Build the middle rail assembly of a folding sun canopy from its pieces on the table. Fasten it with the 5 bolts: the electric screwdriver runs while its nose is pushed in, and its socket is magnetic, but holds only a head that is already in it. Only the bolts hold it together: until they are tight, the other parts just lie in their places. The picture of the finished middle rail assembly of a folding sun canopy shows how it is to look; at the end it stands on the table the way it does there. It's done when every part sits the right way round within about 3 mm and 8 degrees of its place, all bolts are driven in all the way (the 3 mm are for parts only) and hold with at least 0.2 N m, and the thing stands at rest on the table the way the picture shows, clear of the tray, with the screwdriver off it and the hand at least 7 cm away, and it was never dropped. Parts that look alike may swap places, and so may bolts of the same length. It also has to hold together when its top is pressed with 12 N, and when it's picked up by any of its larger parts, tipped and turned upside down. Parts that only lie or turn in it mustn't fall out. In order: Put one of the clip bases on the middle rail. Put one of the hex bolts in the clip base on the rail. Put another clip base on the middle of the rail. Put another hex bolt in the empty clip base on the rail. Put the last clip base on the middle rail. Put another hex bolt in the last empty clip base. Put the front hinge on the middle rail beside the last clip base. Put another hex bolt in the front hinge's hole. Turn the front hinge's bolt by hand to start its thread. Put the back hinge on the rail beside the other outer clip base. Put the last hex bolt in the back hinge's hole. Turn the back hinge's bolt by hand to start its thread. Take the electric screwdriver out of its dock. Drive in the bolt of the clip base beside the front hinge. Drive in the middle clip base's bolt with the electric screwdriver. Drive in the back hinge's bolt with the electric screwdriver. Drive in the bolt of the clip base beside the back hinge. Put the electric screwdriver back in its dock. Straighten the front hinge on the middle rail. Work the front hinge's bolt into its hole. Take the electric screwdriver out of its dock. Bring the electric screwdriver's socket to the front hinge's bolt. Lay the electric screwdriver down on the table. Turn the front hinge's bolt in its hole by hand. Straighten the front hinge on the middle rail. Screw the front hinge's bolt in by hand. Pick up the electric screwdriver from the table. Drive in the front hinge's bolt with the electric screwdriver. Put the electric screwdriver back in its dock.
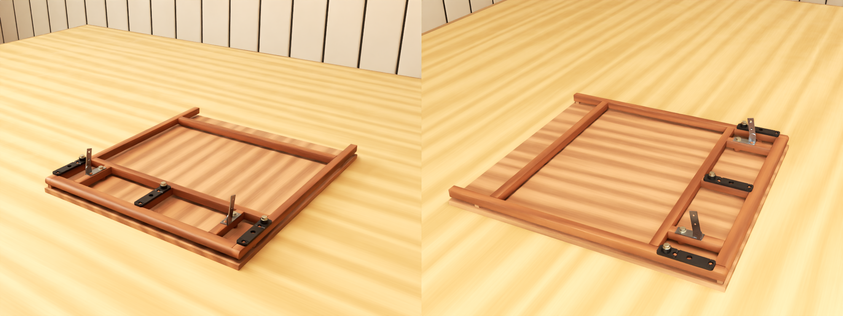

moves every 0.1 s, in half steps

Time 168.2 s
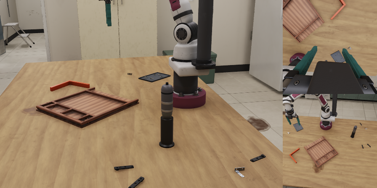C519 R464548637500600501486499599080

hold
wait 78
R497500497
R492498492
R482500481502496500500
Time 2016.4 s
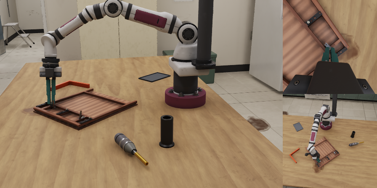C519 R409617564496597477401493488005

R503526495500496498500
R505526495500494498500
hold
R506526493502496500500
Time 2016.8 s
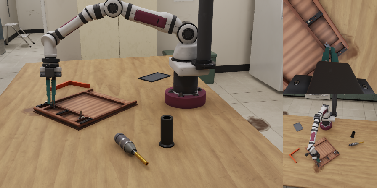C519 R409617564496597477401493487005

R506526493502496498500
hold
R505526495500496498500
R505526495500494500500
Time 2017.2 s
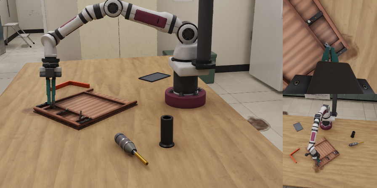C519 R409617564496597478401493486005

hold
hold
R505526495500496498500
hold
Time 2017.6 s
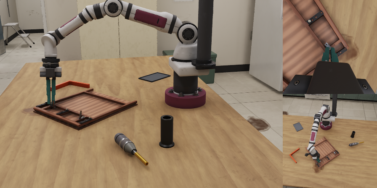C519 R409617564496597477402492484005

R505526495502494498500
hold
hold
R505524495500496500500
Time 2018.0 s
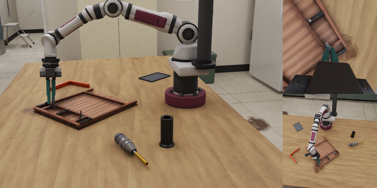C519 R409617564496597478402492482005

hold
R505524495500496498500
R505524495500494498500
hold
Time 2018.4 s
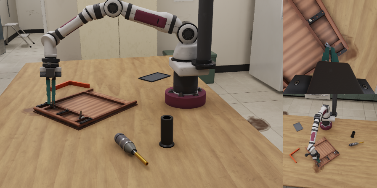C519 R409617564496597477402491481005

R504524493
R504524493502496498500
hold
R503526495500496500500
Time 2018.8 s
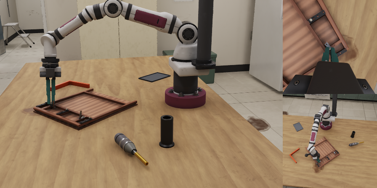C519 R409617564496597478403492479005

hold
R503526495500496500500
R503526495502496500500
hold
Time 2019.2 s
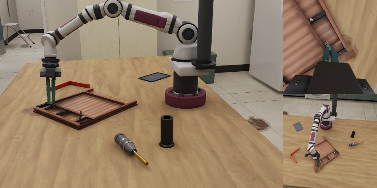C519 R409617564496597477403491478005

R503526495502496498500
hold
R503526495502496500500
hold
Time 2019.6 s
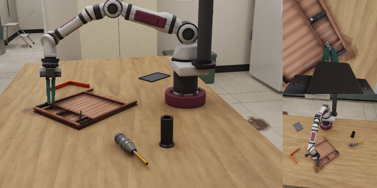C519 R409617564496597477403491476005

R504526493502496500500
R503526495502494500500
hold
hold
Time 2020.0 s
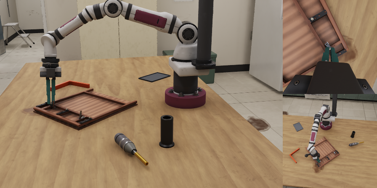C519 R409617564496597477404490474005

R505526495500496500500
hold
R505526495502496498500
R505526495502496498500
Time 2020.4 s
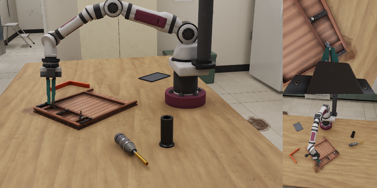C519 R409617564496597477404490473005

hold
R505526495502496498500
R503526495502494498500
hold
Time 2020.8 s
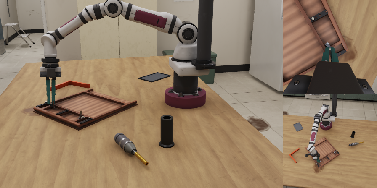C519 R409617564496597478405490472005

R503528495500496500500
R503526495500496500500
hold
R503526495502496500500
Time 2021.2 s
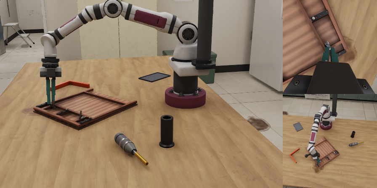C519 R409617564496597477405490470005

R505526495
hold
hold
hold
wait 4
